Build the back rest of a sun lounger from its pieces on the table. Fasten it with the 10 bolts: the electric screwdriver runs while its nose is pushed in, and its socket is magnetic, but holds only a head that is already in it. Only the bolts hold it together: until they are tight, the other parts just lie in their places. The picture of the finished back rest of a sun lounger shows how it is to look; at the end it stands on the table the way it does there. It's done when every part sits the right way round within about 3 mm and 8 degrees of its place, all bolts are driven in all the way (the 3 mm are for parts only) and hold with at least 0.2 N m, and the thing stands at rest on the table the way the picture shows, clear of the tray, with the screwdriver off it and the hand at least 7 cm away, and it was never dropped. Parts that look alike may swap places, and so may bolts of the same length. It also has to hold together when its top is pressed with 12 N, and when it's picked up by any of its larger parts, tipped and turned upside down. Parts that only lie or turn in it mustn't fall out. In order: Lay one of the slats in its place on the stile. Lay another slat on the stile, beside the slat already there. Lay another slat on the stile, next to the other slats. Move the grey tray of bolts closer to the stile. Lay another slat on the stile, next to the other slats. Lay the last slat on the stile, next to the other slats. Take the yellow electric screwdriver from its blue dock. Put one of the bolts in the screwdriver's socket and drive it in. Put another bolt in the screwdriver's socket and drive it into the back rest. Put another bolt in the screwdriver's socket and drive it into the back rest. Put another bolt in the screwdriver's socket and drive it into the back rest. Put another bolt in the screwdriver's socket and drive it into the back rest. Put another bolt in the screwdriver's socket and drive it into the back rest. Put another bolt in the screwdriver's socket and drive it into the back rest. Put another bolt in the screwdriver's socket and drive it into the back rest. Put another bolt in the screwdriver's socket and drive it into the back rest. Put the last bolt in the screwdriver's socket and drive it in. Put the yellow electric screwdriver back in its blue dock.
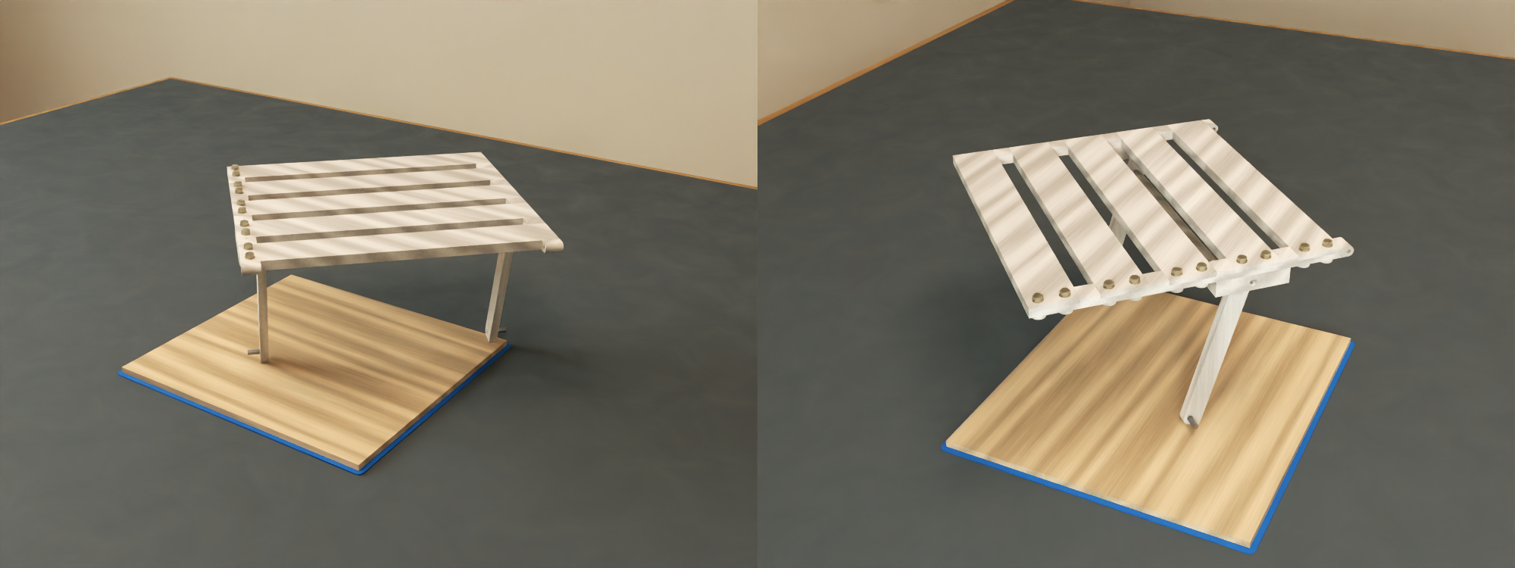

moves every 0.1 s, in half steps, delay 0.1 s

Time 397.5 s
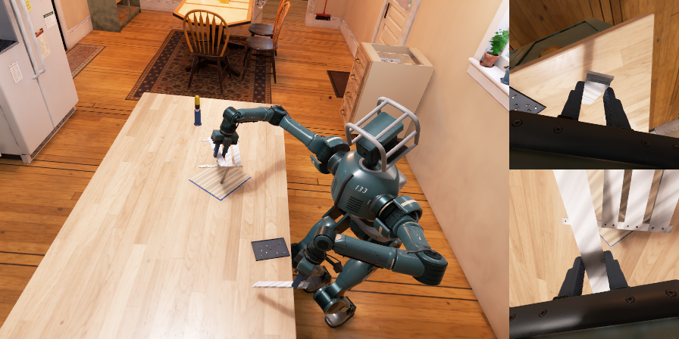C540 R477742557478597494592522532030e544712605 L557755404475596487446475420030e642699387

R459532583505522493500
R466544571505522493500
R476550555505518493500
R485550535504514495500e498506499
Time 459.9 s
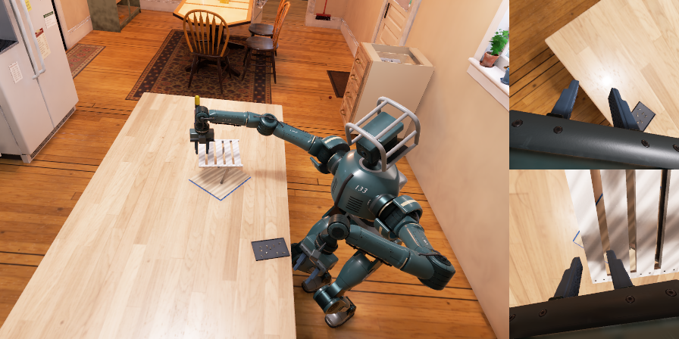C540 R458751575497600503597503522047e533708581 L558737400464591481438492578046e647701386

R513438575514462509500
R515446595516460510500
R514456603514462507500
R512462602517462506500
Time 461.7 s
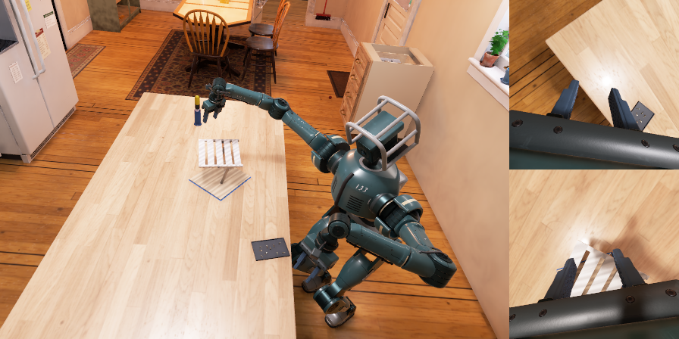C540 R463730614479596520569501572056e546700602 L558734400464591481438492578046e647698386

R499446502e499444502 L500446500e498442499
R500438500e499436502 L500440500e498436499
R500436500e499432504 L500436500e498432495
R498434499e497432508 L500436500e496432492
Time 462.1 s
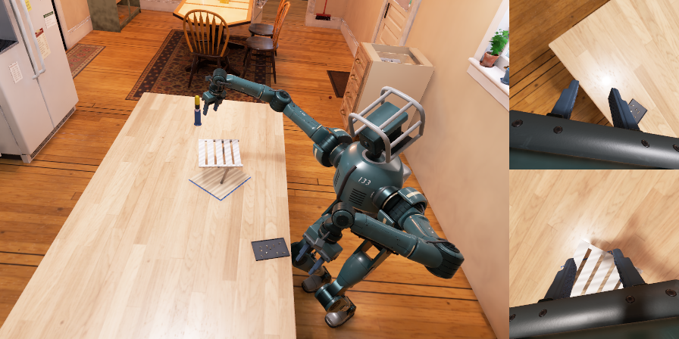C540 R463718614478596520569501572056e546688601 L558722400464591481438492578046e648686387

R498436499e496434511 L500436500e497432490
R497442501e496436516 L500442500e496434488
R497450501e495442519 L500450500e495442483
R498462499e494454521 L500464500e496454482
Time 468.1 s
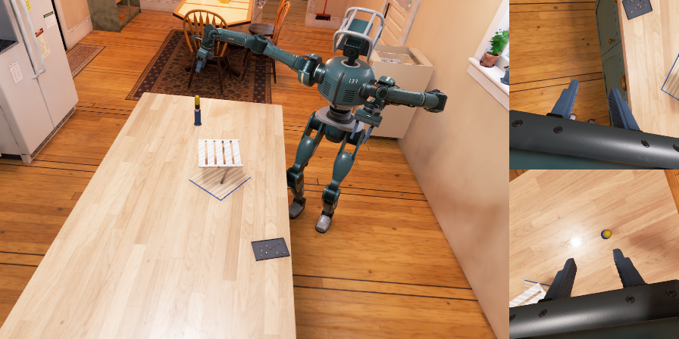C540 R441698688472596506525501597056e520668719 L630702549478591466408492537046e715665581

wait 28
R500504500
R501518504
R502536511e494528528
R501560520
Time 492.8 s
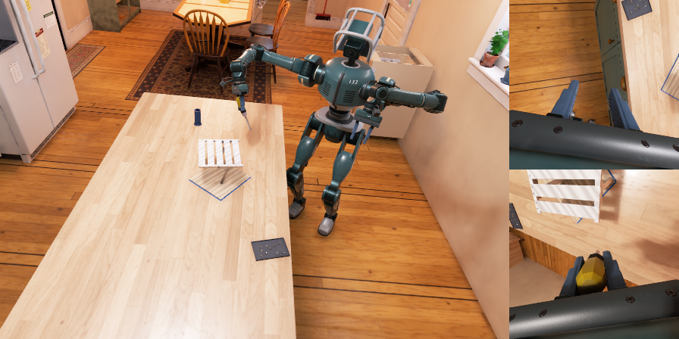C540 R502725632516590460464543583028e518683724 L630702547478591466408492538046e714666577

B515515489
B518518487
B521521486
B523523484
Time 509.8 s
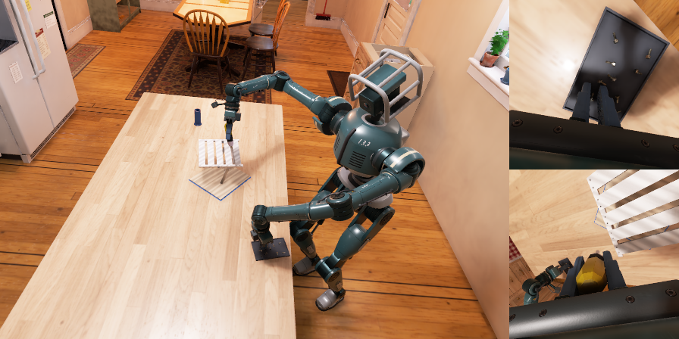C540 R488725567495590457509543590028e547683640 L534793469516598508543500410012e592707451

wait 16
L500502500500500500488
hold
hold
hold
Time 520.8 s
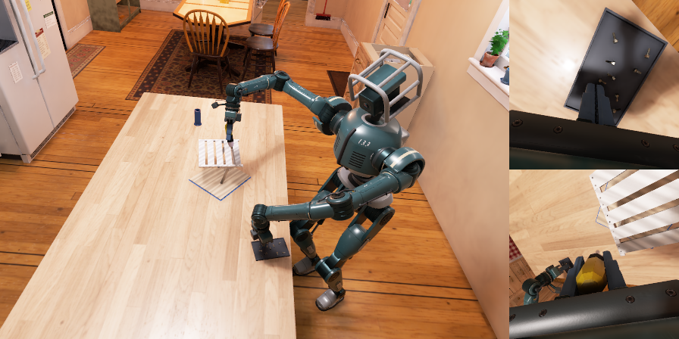C540 R489725563494590457508544590028e546682638 L534790470515599508541502409002e593704449

R517486442497496501500 L487452525519540518500
R517488442 L480454537523552523500
R517492440499498502500 L473458550525558530500
R517492440499498502500 L469464557524558534500
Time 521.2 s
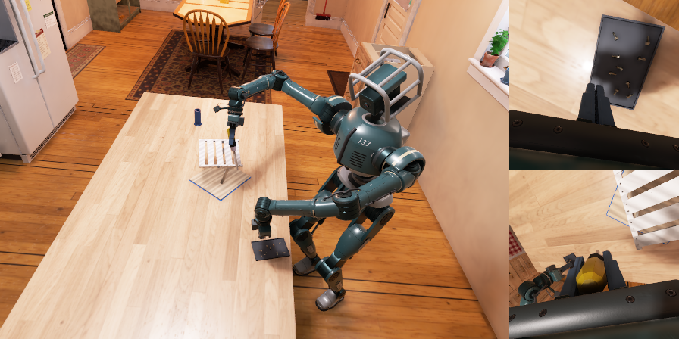C540 R493722551495590456506544589028e542679632 L530780476504598520507519402002e595699444

R520492439 L466466564523560536500
R519496441497498501500 L465468568520560539500
R518502443499496502500e486484467 L467470569517558542500
R518508443499496502500 L467468569514556543500
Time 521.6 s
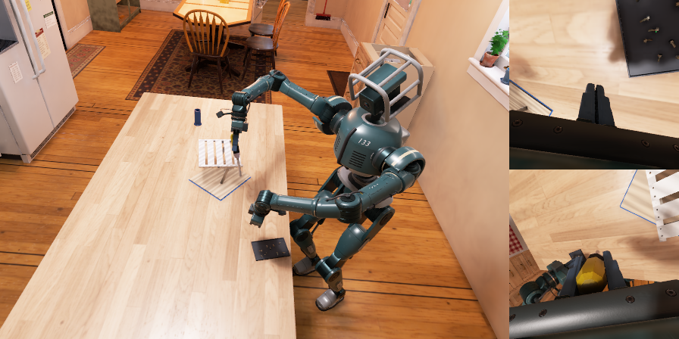C540 R497721539494589455504545589028e539677627 L523773488491594534463529412002e596701443

R517514447 L466464564513554547500
R516520455497498501500 L471462557510550548500
R513522469 L475462546508544543500
R509518480 L481466536504534536500
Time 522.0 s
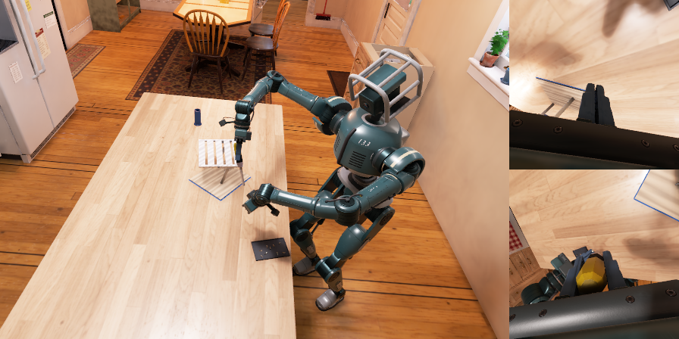C540 R501726527495589455501546589028e536676619 L516764503475583550420512441002e596706444

R503512491 L489474524503520522500
R502508494 L495484513502510511500
L496494505
hold
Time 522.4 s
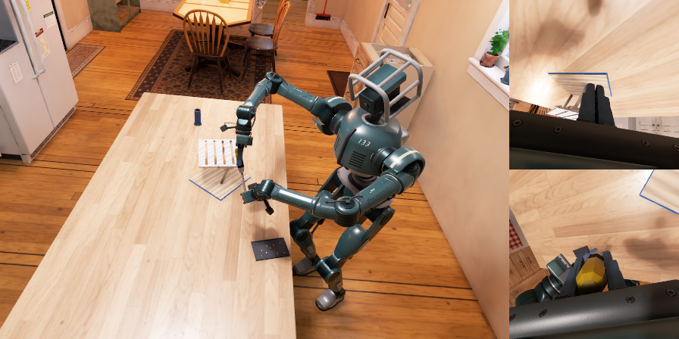C540 R502728525494589454501546589028e535676618 L513760508471578555412501452002e596706444

hold
hold
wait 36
L499496502
L498490506
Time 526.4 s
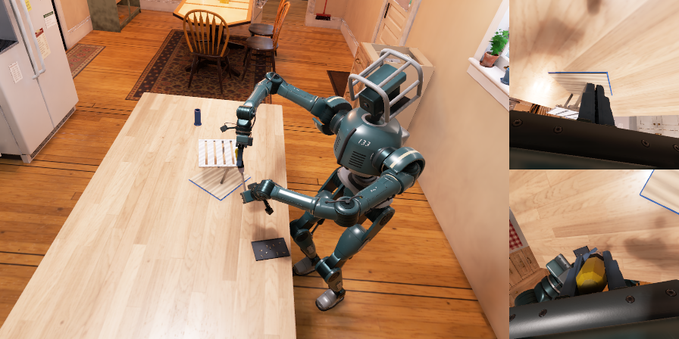C540 R502728525494589454501546589028e535676618 L513760508471578555412501452002e596706444

L497486508
L498488506
L497490503499500502500
L499492504
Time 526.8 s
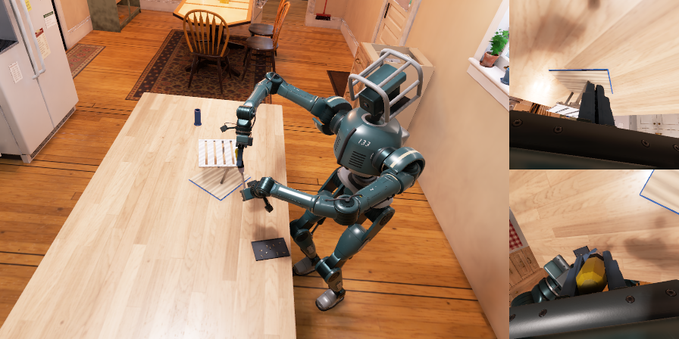C540 R502728525494589454501546589028e535676618 L512757509470578555412500452002e595705445

L499494504499498502500
L499496504497492503500
L499498502495486507500
L500496500497482509500
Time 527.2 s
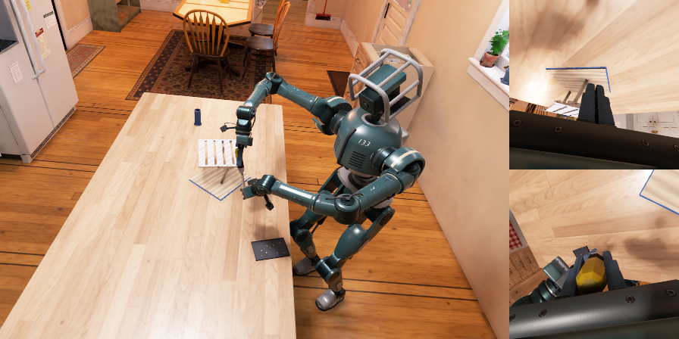C540 R502728525495589455501545589028e535676618 L512756510465578551415497447002e596702444

L500496500497484509500
hold
hold
hold
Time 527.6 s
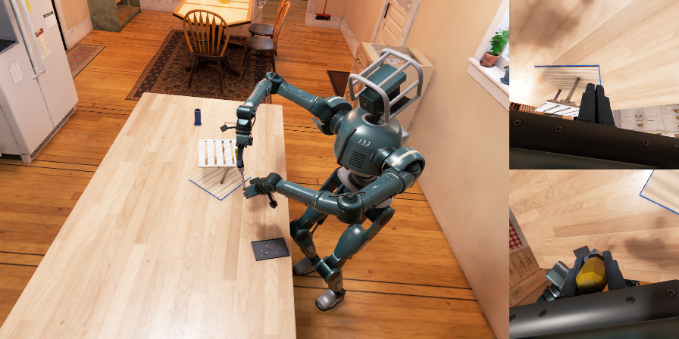C540 R502728525494589454501546589028e535676618 L512756510458578547419492442002e596700443

hold
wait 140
L500500500500500500514
L500500500500500500510
hold
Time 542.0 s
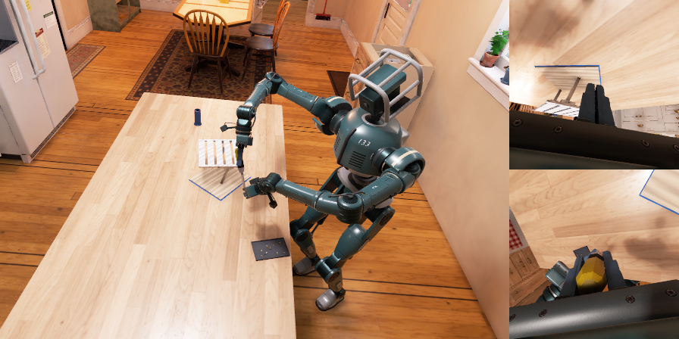C540 R502728525495589455501546589028e535676618 L512756510459578547419492442008e596700443

hold
hold
R499492504 L506500494
R495486507 L512496485497504501500e509488486
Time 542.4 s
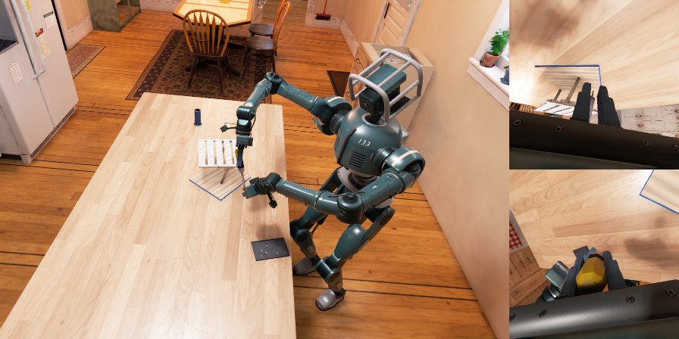C540 R502728525495589455501546589028e535676618 L513756509459578547419492442012e597700442

R490476516503500503500 L519496471488514504500
R481466523507500505500 L526496458478528509500
R467460533512500507500e505476498 L528504446468542512500
R453462541516500510500 L528512440462554512500
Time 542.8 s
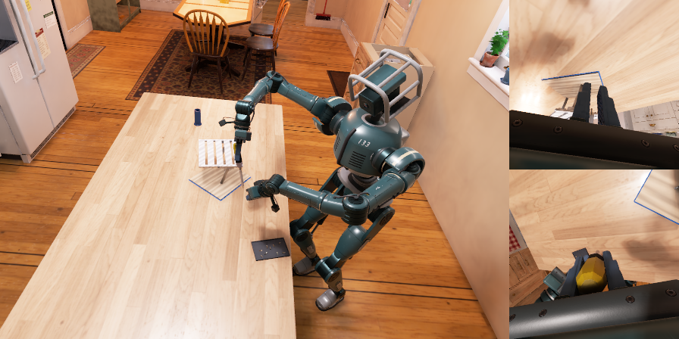C540 R498721530492591459500541591028e536674619 L518755501463583542410479461012e600697437

R444468544516500510500 L525522437458562510500
R439476544516500508500 L522528433458564510500
R434480546518500509500 L521534431459568508500
R432484546517500511500 L520540433462568505500
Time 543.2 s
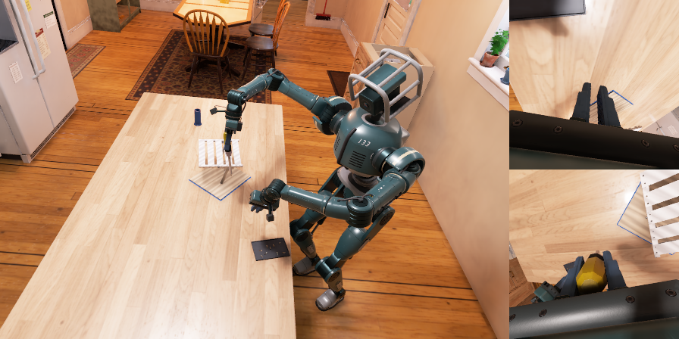C540 R484716540485595471497529596028e536671616 L523761486474592530406469516012e602696435

R432490546516502510500 L517546434465570502500
R432496546516502508500e494490475 L514548437468570501500
R431502545518500509500 L512552443469572497500
R431508543517500511500 L511556446470572495500
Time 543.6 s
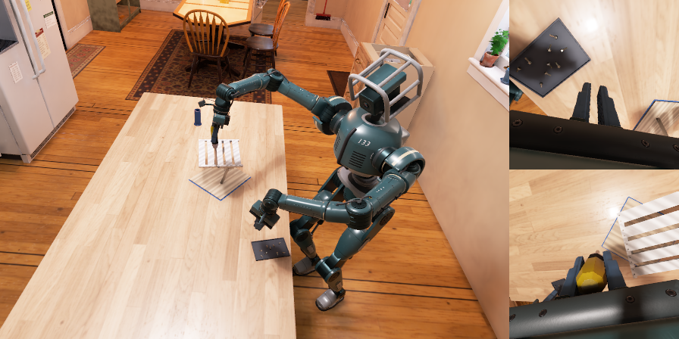C540 R471715548480596482496518598028e535670612 L526770474485597518425477562012e602699436

R436522541517500511500 L510558455474572495500
R445532535518500509500 L507558464477570492500
R460536524516500508500 L505554474482558491500
R475538516511500506500 L504546484486542493500
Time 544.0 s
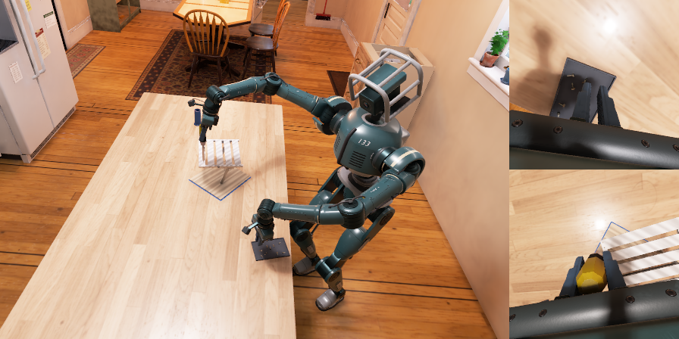C540 R457721557472596496495503600028e532672604 L528785464498600504471496595012e598705442

R491526507506500502500 L503532492491524497500
R497514503 L501520498496510499500
R500506500 L500510500
L500504500500500500500
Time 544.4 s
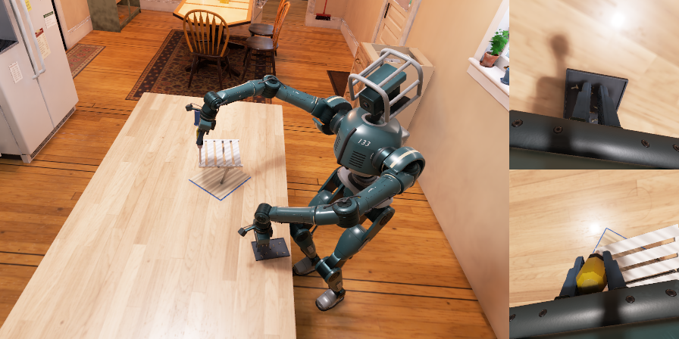C540 R455725558471596498495500600028e531674603 L529789463500600500481500598012e596708445

hold
hold
hold
hold
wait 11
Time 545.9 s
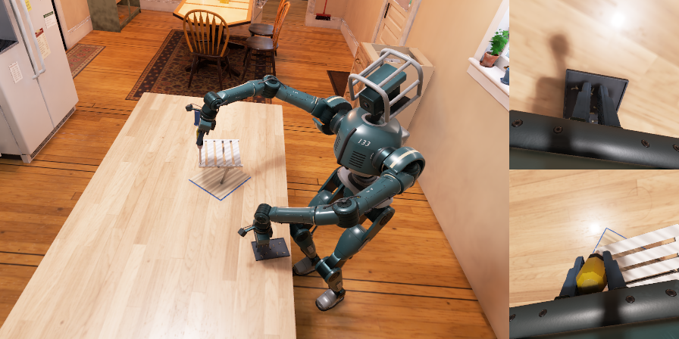C540 R455726558472596498495500600028e531674603 L529790463500600500481500598012e596708445

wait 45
R500500500
R500506500 L500506500
R500510500 L501512498
R500508500 L501516498
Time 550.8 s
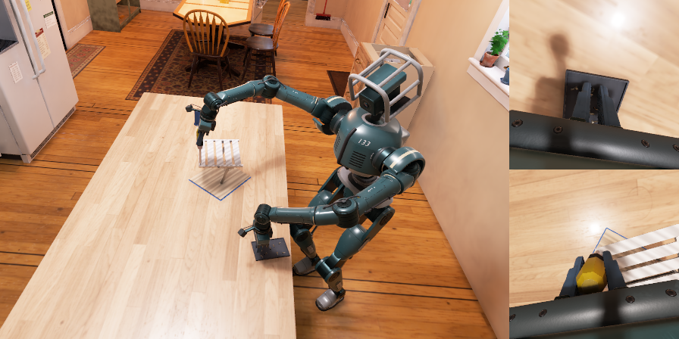C540 R455727558472596498495500600028e531674603 L529791463500600500481500598012e596708445

R500506500 L500514500
R500506500 L502510501
R500506500 L502506501
hold
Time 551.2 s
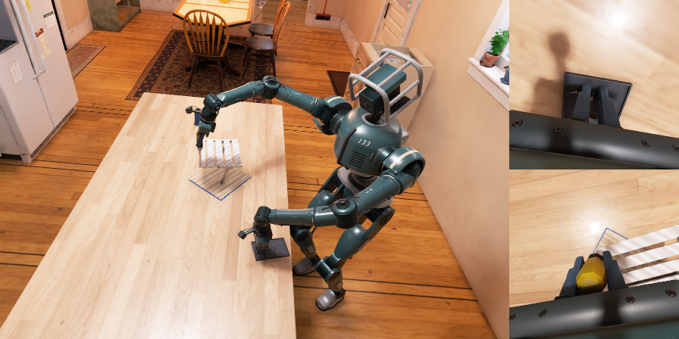C540 R455729558471596498495500600028e531675603 L529793463500600500481500598012e596710446

hold
hold
hold
hold
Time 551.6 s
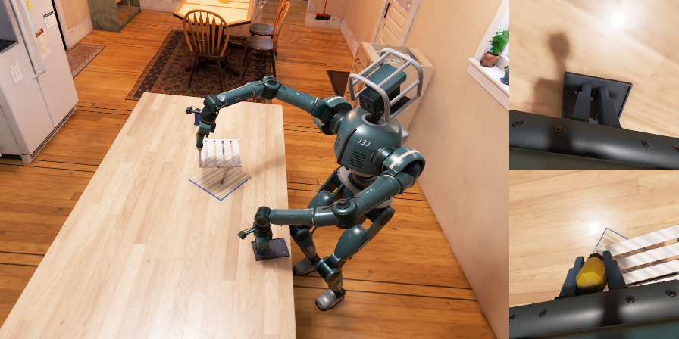C540 R455729558471596498495500600028e531675603 L529793463500600500481500598012e596710446

hold
hold
hold
hold
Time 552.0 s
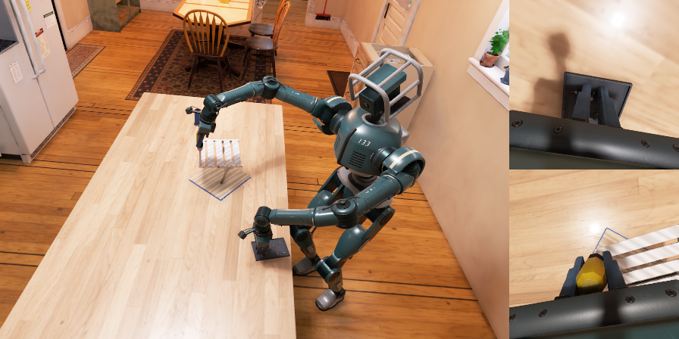C540 R455729558471596498495500600028e531675603 L529793463500600500481500598012e596710446

hold
hold
hold
hold
hold
hold
hold
hold
R500498500
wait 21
L500502500500500500488
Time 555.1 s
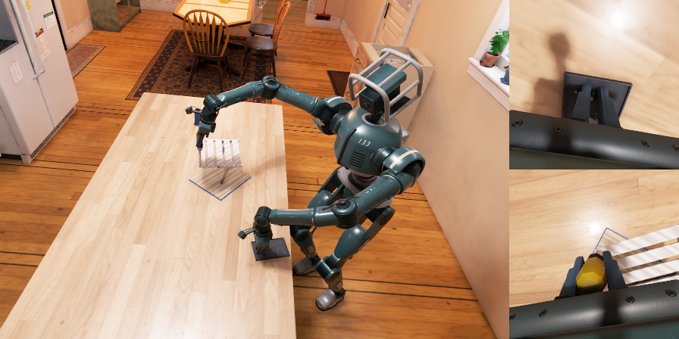C540 R455729558472596498495500600028e531675603 L529793463500600500481500598012e596710446

R502500501
hold
R502502501
R502504501
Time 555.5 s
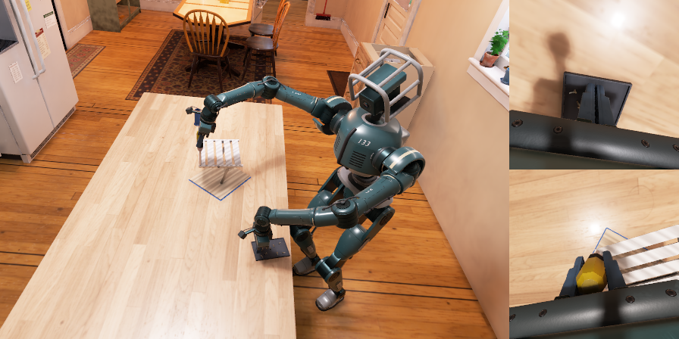C540 R455729558471596498495501600028e531675604 L529793463500600500481500598002e596710446

R500504500
R500504500
R501506498
R501508498
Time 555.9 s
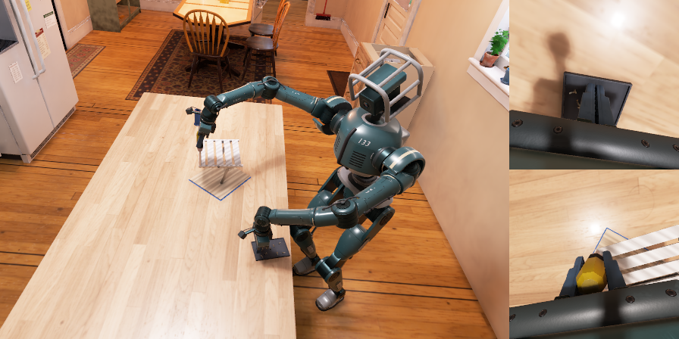C540 R455730558471596498495501600028e531676604 L529793463500600500481500598002e596710446

R498510499
R498512499
R500512500
hold
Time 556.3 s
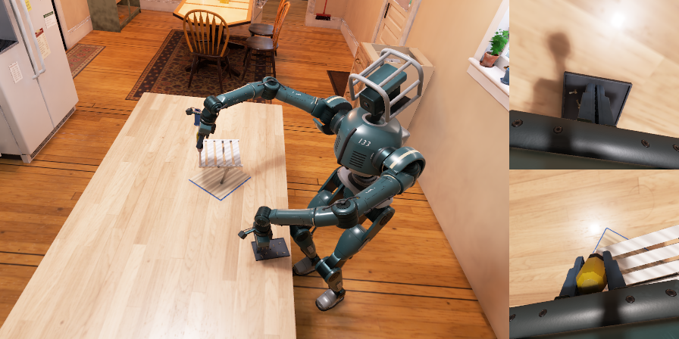C540 R455730558471596499495500600028e531676604 L529793463500600500481500598002e596710446

R497510501500500500500
hold
hold
hold
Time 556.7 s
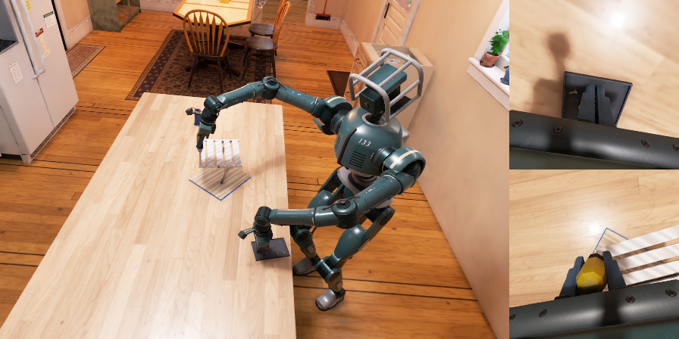C540 R455730558471596499495500600028e531676604 L529793463500600500481500598002e596710446

hold
hold
hold
hold
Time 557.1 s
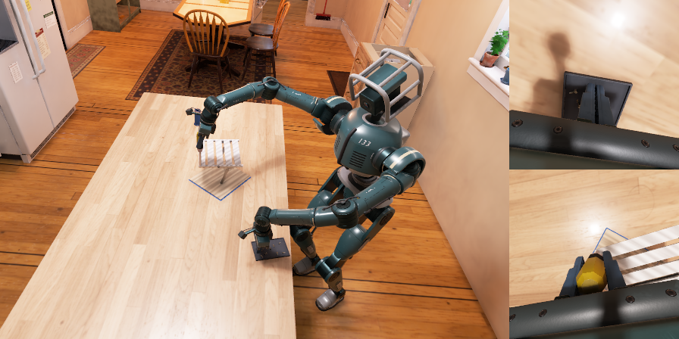C540 R455730558471596499495500600028e531676603 L529793463500600500481500598002e596710446

hold
hold
hold
hold
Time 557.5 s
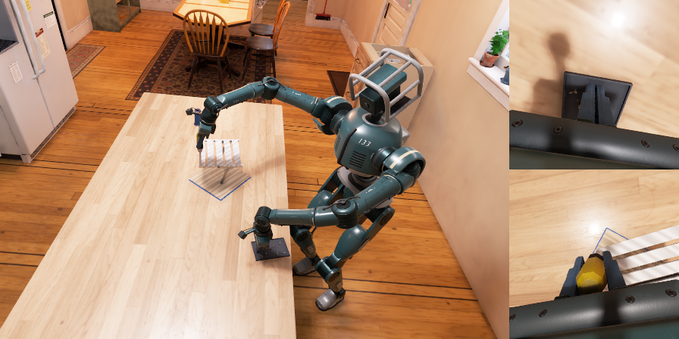C540 R455730558471596499495500600028e531676603 L529793463500600500481500598002e596710446

hold
hold
hold
hold
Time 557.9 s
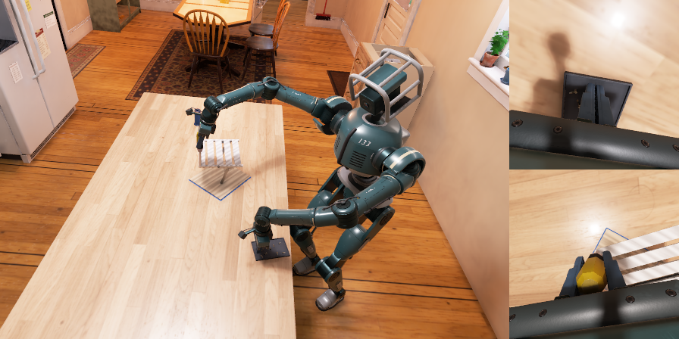C540 R455730558471596499495500600028e531676603 L529793463500600500481500598002e596710446

hold
hold
hold
hold
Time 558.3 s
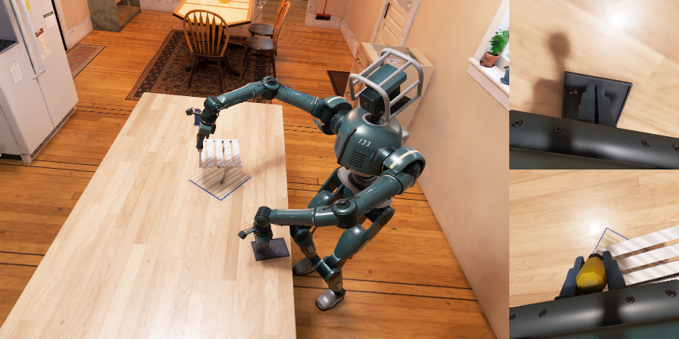C540 R455730558471596499495500600028e531676603 L529793463500600500481500598002e596710446

hold
hold
hold
hold
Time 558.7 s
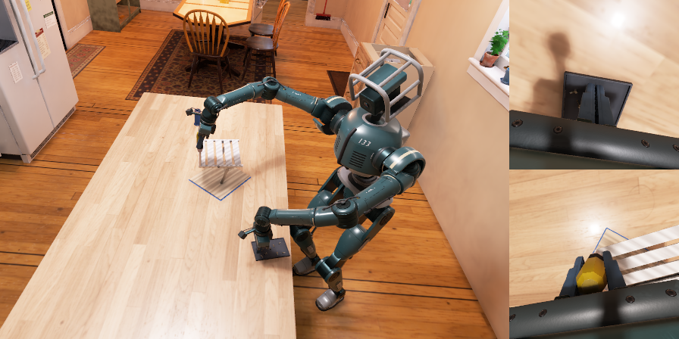C540 R455730558471596499495500600028e531676604 L529793463500600500481500598002e596710446

hold
hold
hold
hold
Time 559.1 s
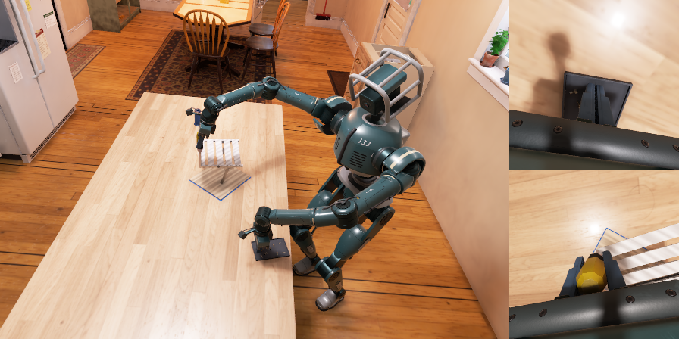C540 R455730558471596499495500600028e531676604 L529793463500600500481500598002e596710446

hold
hold
hold
L498500499
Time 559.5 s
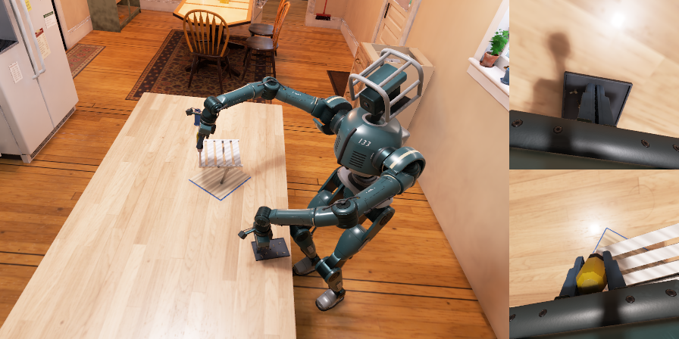C540 R455730558471596499495500600028e531676604 L529793463500600500481500598002e596710446

R500508500 L500494500
L499486502
R498510499 L497476501504494501500
L496468505508484503500
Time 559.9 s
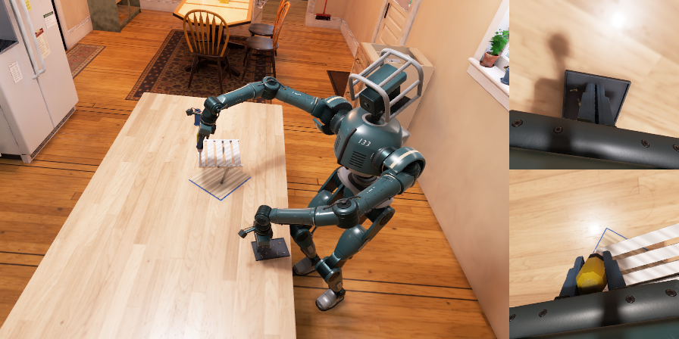C540 R455731558471596499495500600028e531676604 L529791463500600500481500598002e596709445

L496464511512472502500
L494462521518462504500
R499510502 L490464528519454505500
L486464538524448504500e507486486
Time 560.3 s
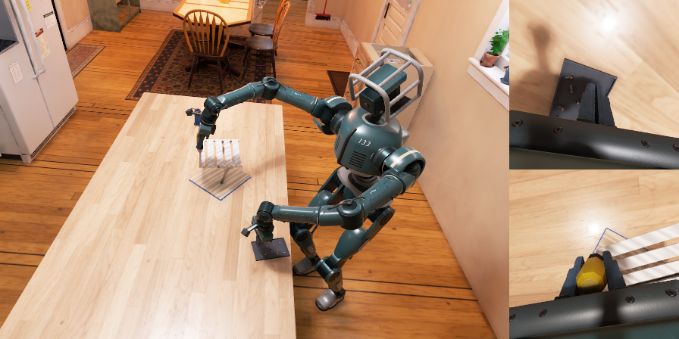C540 R455731558471596499495500600028e531676604 L528782467494599512454487588002e599705440

L484468543525448501500
R498510499 L485470548528448499500
L484474550529450498500
R498512499 L482476549529452496500
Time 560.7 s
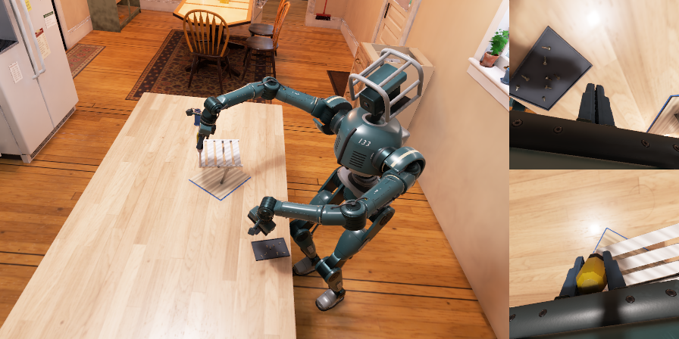C540 R455731558471596499495500600028e531676604 L524775477486595527425472560002e600704439

L481474553530450494500
L482476555531450492500
L482478555531452490500
L481478553532456488500
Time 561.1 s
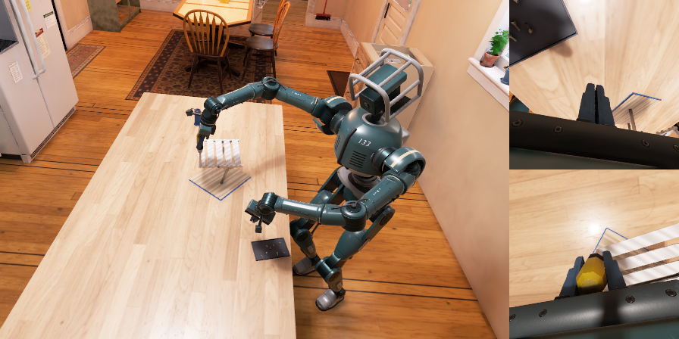C540 R455731558471596499495500600028e531676604 L520770489479588542408468520002e600706439

L481476553533456486500
L481478553533456484500
L482478551534458482500
L483478547534460482500
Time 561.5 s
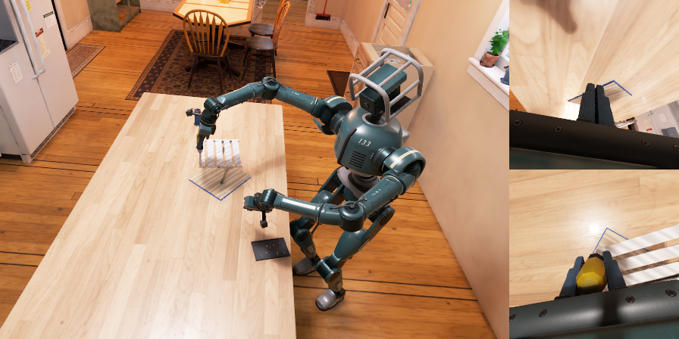C540 R455731558471596499495500600028e531676604 L516764501472579555404479482002e599708441

L486478540534462482500e499506502
L488480532532468482500
L491484520526476486500
L493490512516484491500
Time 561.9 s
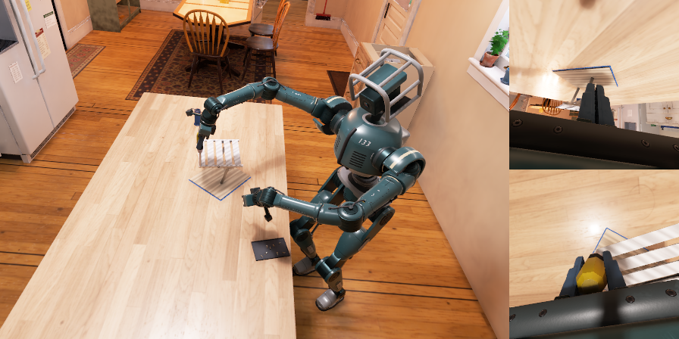C540 R455731558471596499495500600028e531677604 L514760508466568565410497456002e599710441

L498496506508492495500
hold
hold
hold
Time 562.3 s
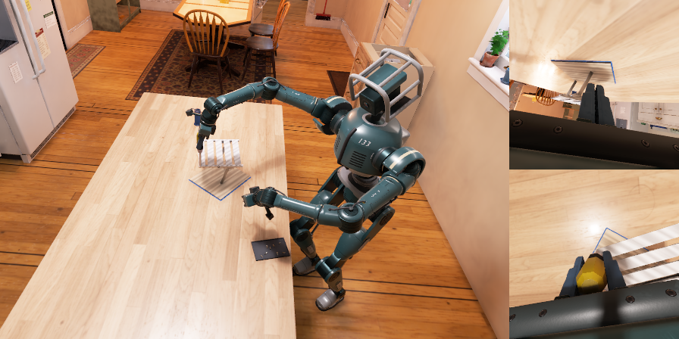C540 R455731558471596499495500600028e531677604 L513759508465566566412501453002e599710441

hold
hold
hold
R501508504496500501500 L498500499
